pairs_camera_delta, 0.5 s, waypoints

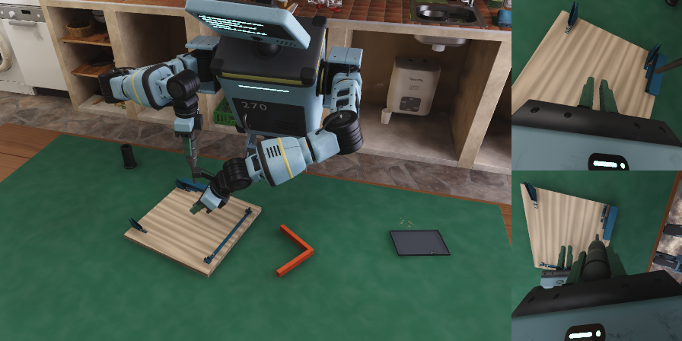R -201 -68 1219, -2 79 61, 8 -61 79, 35. L -182 113 1214, -63 49 60, 29 -57 77, 12. Base. Camera 889, -1 -80 -60

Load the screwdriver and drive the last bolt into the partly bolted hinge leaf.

R: position x=+77 y=+0 z=-83 rotation rx=-0.2 ry=-1.7 rz=-1.4 grip=-10 | L: position x=+94 y=+0 z=-27 rotation rx=-6.3 ry=+7.6 rz=+0.6 | base forward=+0 left=+0 turn_left=+0.0
